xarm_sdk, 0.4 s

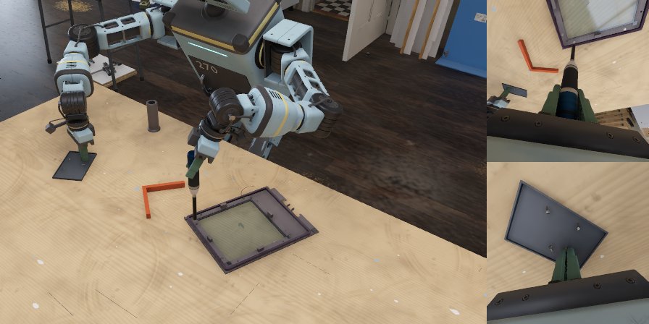R 597 -185 15, 0 0 -100, -29 -96 0, 2. L 613 307 211, 27 -33 -90, 77 64 0, 30. Base. Camera 1368 994 989, -66 -46 -59, -59 81 4
right.set_servo_cartesian([596.6, -185.0, 15.0, -180.0, 0.0, -16.8])
right.set_gripper_position(12)
left.set_servo_cartesian([613.3, 307.4, 211.3, -179.9, 25.4, 129.9])
left.set_gripper_position(232)
base.move(0.0, 0.0, 0.0)

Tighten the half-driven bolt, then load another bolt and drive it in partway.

right.set_servo_cartesian([596.5, -185.1, 14.1, -180.0, 0.0, -16.8])
right.set_gripper_position(1)
left.set_servo_cartesian([613.0, 305.6, 209.7, -179.8, 25.5, 129.9])
left.set_gripper_position(1)
base.move(0.0, -0.1, 0.0)
